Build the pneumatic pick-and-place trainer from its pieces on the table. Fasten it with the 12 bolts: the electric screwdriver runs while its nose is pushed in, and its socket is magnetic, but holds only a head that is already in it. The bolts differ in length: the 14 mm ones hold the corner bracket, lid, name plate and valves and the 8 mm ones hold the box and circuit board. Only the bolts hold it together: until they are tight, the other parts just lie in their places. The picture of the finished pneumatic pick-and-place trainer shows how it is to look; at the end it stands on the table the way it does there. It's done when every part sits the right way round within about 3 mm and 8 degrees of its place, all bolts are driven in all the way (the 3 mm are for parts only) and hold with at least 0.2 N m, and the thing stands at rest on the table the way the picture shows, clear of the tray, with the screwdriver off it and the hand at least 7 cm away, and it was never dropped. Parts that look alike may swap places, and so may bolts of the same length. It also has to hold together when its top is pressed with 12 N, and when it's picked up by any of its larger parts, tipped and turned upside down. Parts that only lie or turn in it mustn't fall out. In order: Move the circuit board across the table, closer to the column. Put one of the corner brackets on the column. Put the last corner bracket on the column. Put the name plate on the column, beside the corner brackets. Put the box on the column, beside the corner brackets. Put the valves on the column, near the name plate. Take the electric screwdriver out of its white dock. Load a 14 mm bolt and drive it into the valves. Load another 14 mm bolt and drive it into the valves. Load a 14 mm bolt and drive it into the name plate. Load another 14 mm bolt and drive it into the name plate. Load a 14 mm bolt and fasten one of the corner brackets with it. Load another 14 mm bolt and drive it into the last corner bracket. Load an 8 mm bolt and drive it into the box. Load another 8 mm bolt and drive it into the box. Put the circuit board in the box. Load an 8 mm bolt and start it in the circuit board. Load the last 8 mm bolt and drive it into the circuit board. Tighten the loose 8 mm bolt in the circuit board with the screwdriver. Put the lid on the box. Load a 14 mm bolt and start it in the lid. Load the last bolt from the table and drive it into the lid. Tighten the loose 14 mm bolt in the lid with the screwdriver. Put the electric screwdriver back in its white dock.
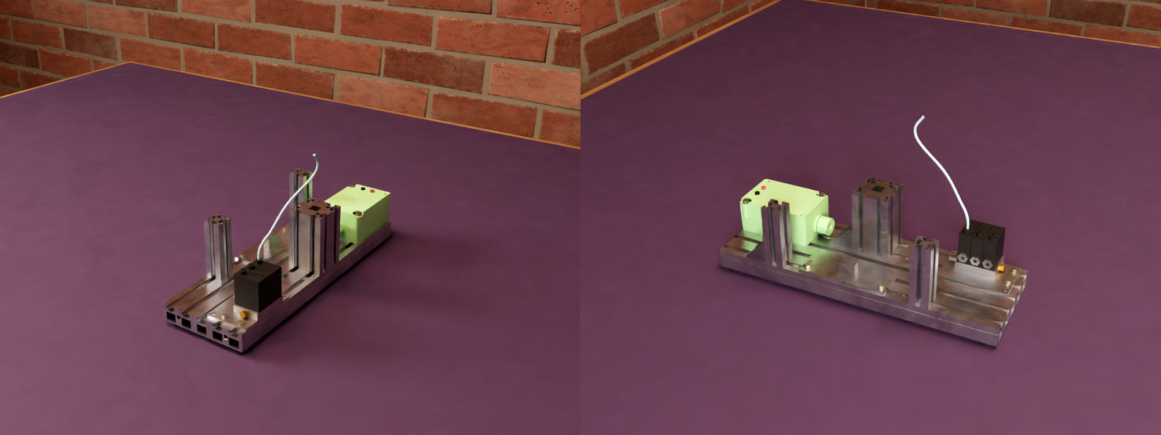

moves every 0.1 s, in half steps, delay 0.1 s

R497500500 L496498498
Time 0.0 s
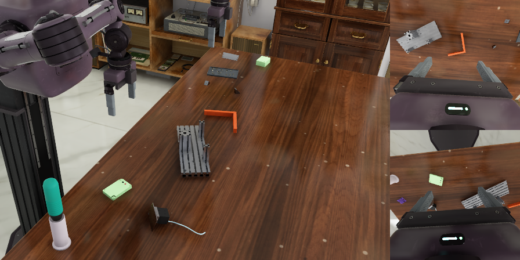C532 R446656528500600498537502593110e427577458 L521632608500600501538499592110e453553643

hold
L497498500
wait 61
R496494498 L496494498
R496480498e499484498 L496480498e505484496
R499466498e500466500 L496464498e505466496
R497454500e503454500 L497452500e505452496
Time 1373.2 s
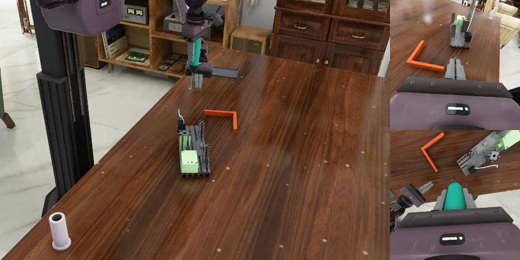C532 R501645598501600501455501411036e457553541 L506690626497537407400493500002e478596724

L472474397467502492500
L475476406471502493500
L480480422479500494500
L487486445488500495500
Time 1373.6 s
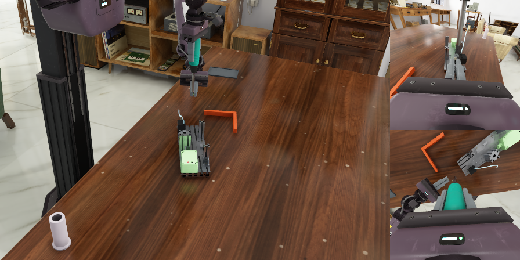C532 R501645598501600501455501410036e457553541 L502685604497515401400499503002e482608715

L494492466
L498496483
L498498494
hold
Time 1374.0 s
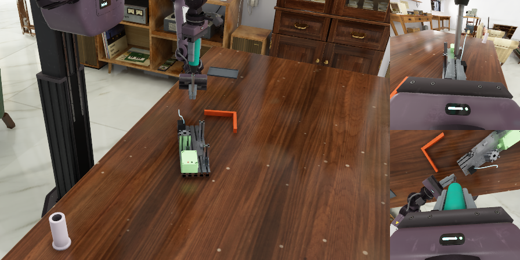C532 R501645598501600501455501410036e457553541 L501684597497511401400501503002e483613710

hold
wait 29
L496494498
L496490498
L497488497
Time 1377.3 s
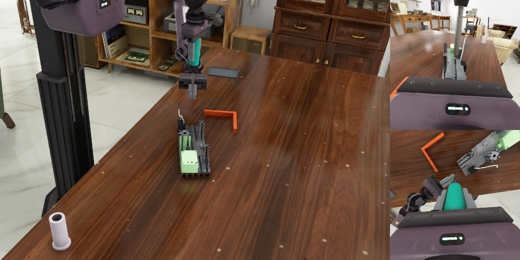C532 R501645598501600501455501410036e457553541 L501683597497511401400501503002e483612710

L497488497
L497490500
L497492500
hold
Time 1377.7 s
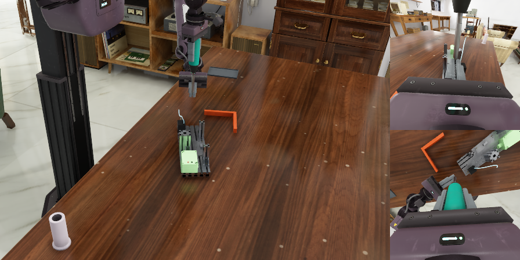C532 R501645598501600501455501410036e457553541 L501681597497511401400501503002e483611711

L496496498
hold
L497496500498500501500
hold
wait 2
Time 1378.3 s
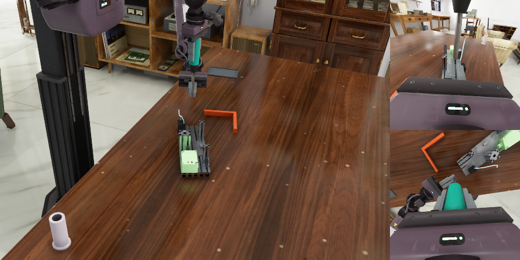C532 R501645598501600501455501410036e457553541 L501681597497511401400501503002e483611712

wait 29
R497500500
L500496497
R496500501
L499496498
L496496501
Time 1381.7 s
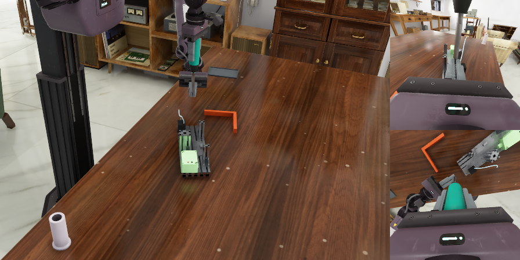C532 R501645598501600501455501410036e457553541 L501681597497511401400500503002e483611711

hold
L494496500
L495496497
hold
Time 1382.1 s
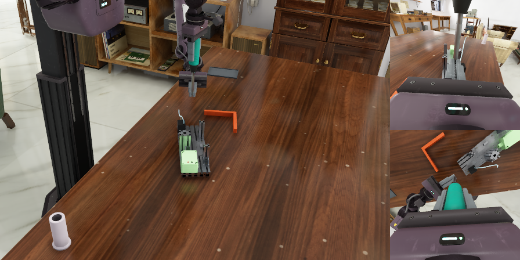C532 R501645598501600501455501410036e457553541 L501681597497511401400500503002e483611712

L499496496499500498500
L500496497
L502496499
L500496500
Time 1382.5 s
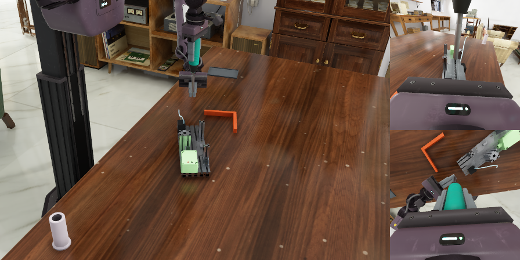C532 R501645598501600501455501410036e458553541 L501681597497511401400501503002e483611711

L497496503
L494496502
L493496501
L493496498
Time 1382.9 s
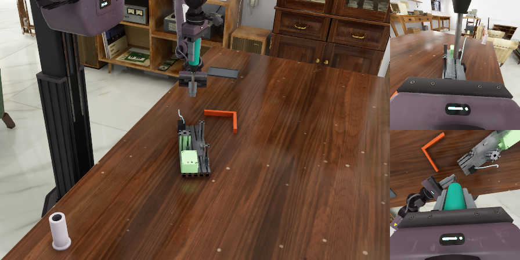C532 R501645598501600501455502410036e457553541 L501681598497511401400501503002e483611712

L495496497
L496496495
L500496494
L502496496
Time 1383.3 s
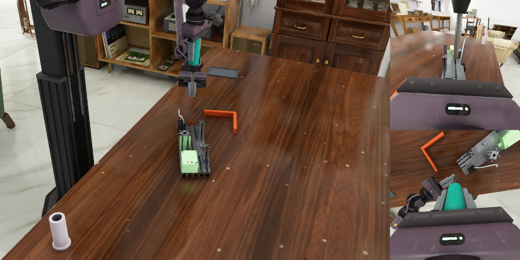C532 R501645598500600501455501411036e458553541 L500681597497511401400501503002e483611712

L502496499
R497500500500486500500
R496500501501468502500 L496496501
R494500500501460502500
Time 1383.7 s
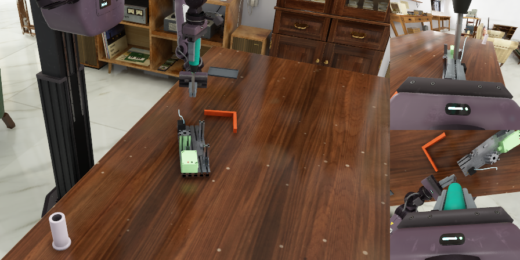C532 R501645598501600500463500407036e458552542 L501681597497511401400501503001e483611711

R494500500502458499500
R494500500500458500500
R497500500500458500500
R497500500500458500500e496488511
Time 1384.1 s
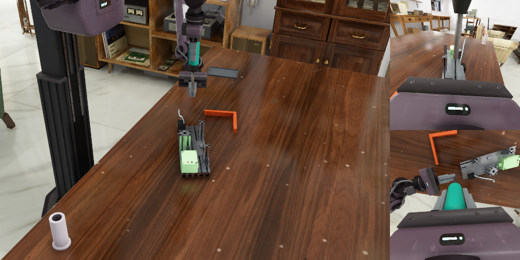C532 R501645598501600500494500400036e457550543 L501681597497511401400501503001e483611711

R497500500500460500500
R496500501500460500500
R496498501502458499500
R496498501503458500500
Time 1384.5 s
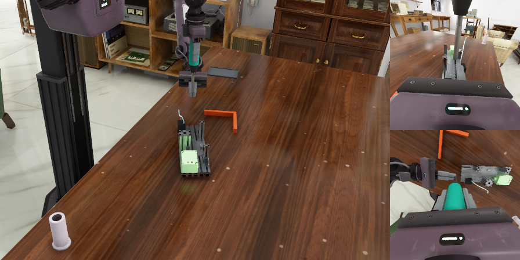C532 R501645598500600500526500403036e456547545 L501681597497511401400501503002e483611712

R498498501501458502500
R497498503501458502500
R496496501503460500500
R494498500503482500500
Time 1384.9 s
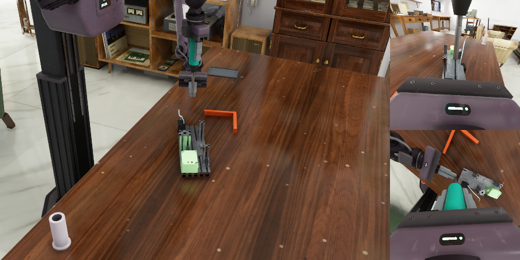C532 R501645599500600500556500417036e455545546 L501681597497511401400501503001e483611712

R496498498503508500500
R496498498503514500500
hold
hold
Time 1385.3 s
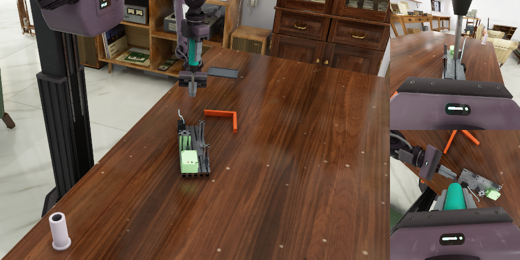C532 R501645599500600500555500416036e455545546 L501681597497511401400501503001e483611712

hold
hold
hold
hold
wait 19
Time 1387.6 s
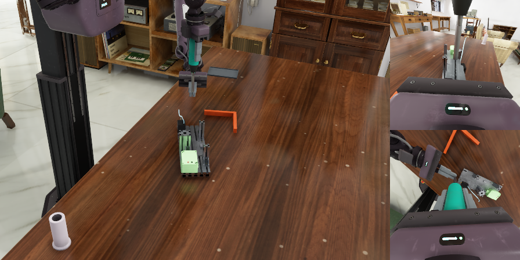C532 R501645599500600500555500416036e455545546 L501681597497511401400501503001e483611712

hold
hold
hold
hold
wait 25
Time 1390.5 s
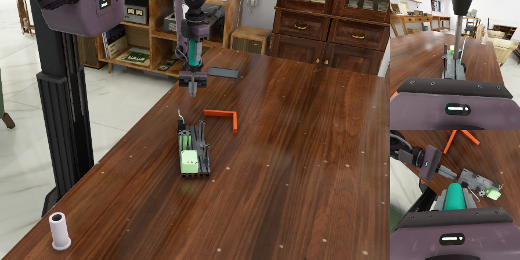C532 R501645599500600500555500416036e455545546 L501681597497511401400501503001e483611712

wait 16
L499496498
L499494498
hold
L496496498500500500514
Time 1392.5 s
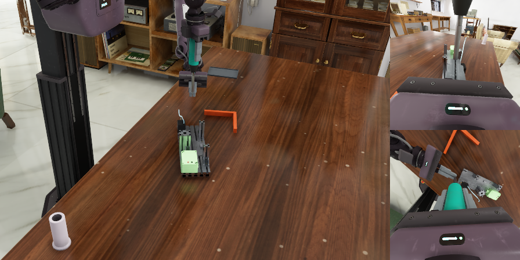C532 R501645599500600500555500416036e455545546 L501681597497511401400501503001e483611712

L496496498500500500511
hold
hold
hold
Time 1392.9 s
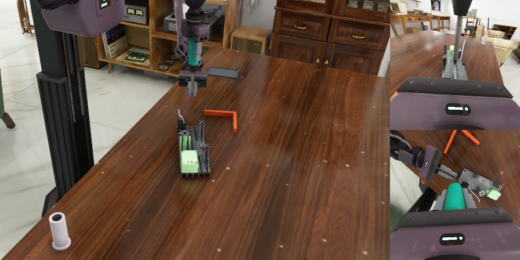C532 R501645599500600501555501416036e455545546 L501681597497511401400501503014e483611712

L497500500
R497496500
hold
L497500500
L499504508
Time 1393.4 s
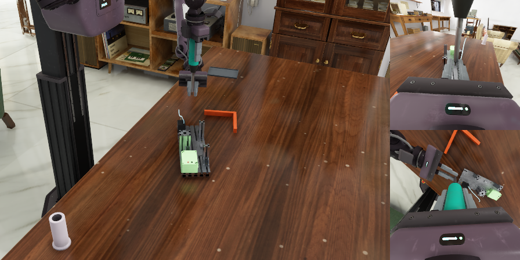C532 R501646599500600501555501416036e455545545 L501680597497511401400501503012e483611712

R497496497 L500508518500500500497
R497496487500504500500 L498510528506500500506
R499498474500506500500 L492510531515498503500
R500500448500508500500e489496472 L488518523532496507500e506456519
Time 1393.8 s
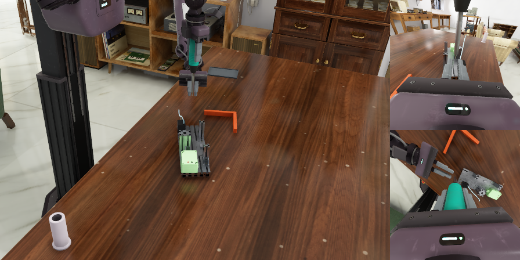C532 R501645597499600501553501415036e455545545 L501683602497514401400500503012e482610714

R502502422499512498500 L483530514550496510500
R503504408500516500500 L481536511562496510500
R502506401500518500500 L476540512567496514500
R502506398500520500500 L476540512569492512500
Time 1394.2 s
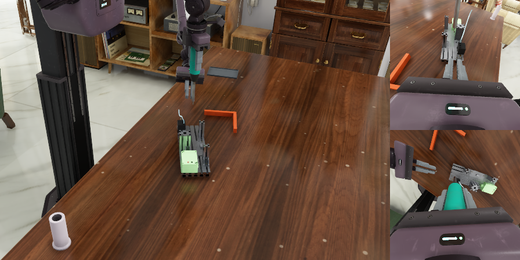C532 R502647580499600501544501410036e451545535 L498690606498550414400492497008e484600717

R501504399500518500500 L476538512569490510500
R501502399499518498500 L478536514569488510500
R502502398499518498500e473502462 L478532514569486507500
R505506395500518500500e476512460 L479532515569486504500
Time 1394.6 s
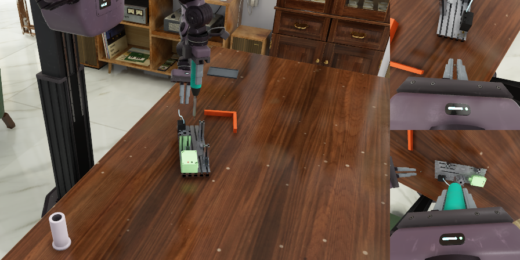C532 R503649557500600501531501405036e445546522 L493699609498586450402488483008e491597710

R504508394500518500500e479530454 L482532516565486502500
R505508393499518498500e479542454 L485532513555488500500
R505508395499518498500 L485532510543490500500e521518390
R503512408500516500500 L490530506524494500500
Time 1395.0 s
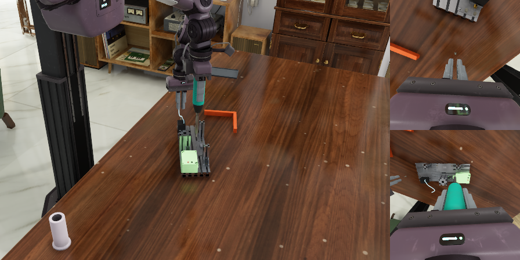C532 R505651533500600501517501402036e439552512 L490706612500600492404498471008e502600685

R502518425500514500500e496530483 L494524505
R499532453497510500500e504544486 L495516507
R500540479
R500536494
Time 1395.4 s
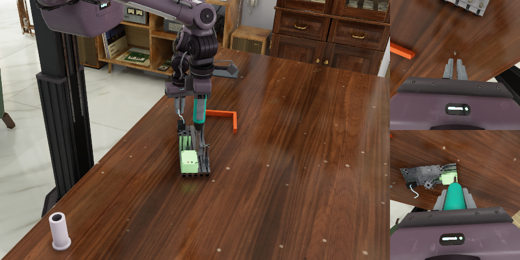C532 R505658519500600500508500400036e436558507 L489710613500600499405500469008e503603676

R498524501500500500500
R498510504 L497498500
hold
hold
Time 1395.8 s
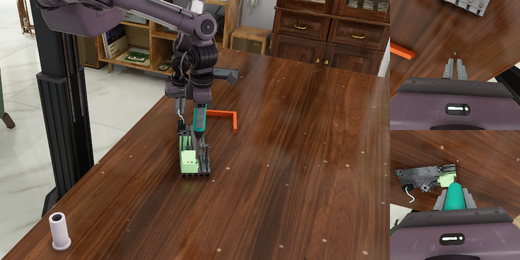C532 R505663518500600500508500400036e437562507 L489710613500600499405499469008e503603676

hold
hold
hold
hold
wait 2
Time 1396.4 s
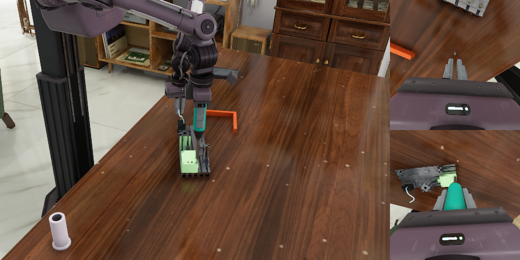C532 R505663518500600500508500400036e437562507 L489710613500600498405499469008e503603676

hold
hold
hold
hold
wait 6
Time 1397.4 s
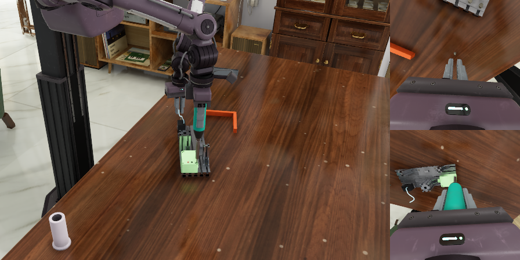C532 R505663518500600500508500400036e437562507 L489710613500600498405499469008e503603676

hold
hold
hold
hold
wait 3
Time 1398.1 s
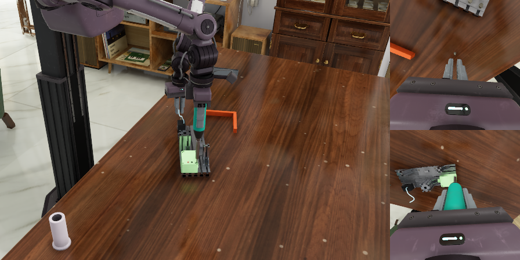C532 R505663518500600500508500400036e437562507 L489710613500600498405499469008e503603676

hold
hold
hold
hold
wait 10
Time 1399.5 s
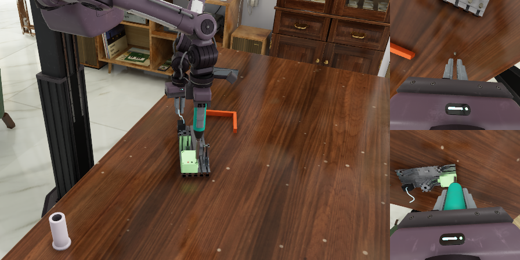C532 R505663518500600500508500400036e437562507 L489710613500600498405499469008e503603676

hold
hold
hold
hold
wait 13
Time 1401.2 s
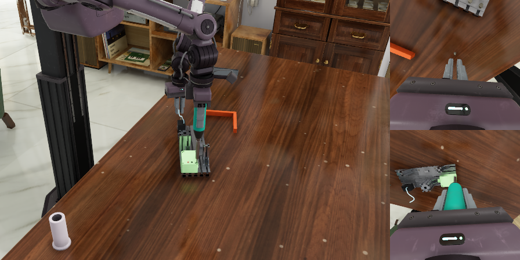C532 R505663518500600500508500400036e437562507 L489710613500600498405499469008e503603676

hold
hold
hold
hold
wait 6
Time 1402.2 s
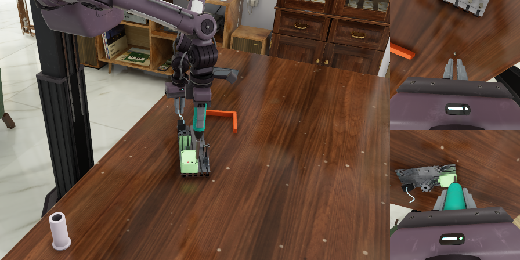C532 R505663518500600500508500400036e437562507 L489710613500600498405499469008e503603676

hold
hold
hold
hold
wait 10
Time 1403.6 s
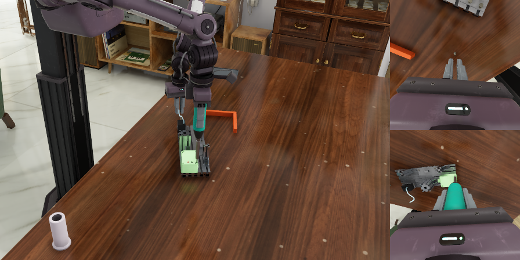C532 R505663518500600500508500400036e437562507 L489710613500600498405499469008e503603676

hold
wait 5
R498498501
R497500500
R497500500
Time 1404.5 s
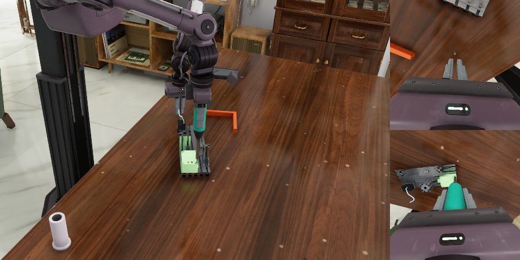C532 R506663518500600500508500400036e438562507 L489710613500600498405499469008e503603676

R497500500
hold
hold
hold
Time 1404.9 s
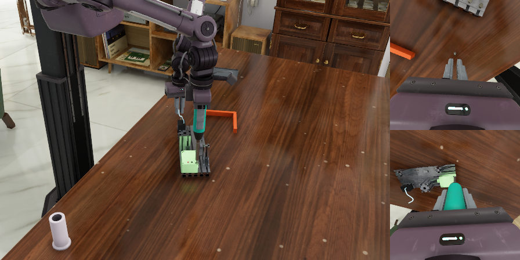C532 R505664518500600500508500400036e438562507 L489710613500600498405499469008e503603676

hold
hold
hold
hold
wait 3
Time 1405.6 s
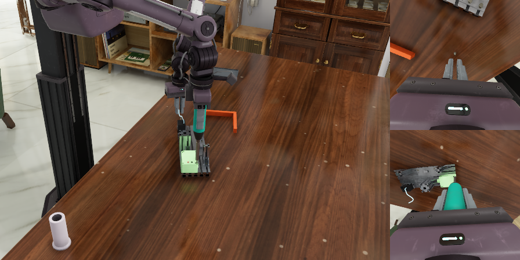C532 R505664518500600500508500400036e438562507 L489710613500600498405499469008e503603676

hold
hold
hold
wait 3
R497496503
